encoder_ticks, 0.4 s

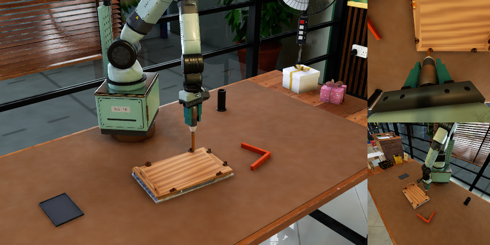R joints -4 32 -34 137 -131 -23 -32, 289 -169 163, 0 1 -100, -65 -76 0, 37. Camera 485 -1601 875, -14 88 -45, 99 15 -2
2003,2410,1659,3611,555,1781,1684,37

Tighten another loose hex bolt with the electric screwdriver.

2006,2411,1659,3609,556,1784,1681,28
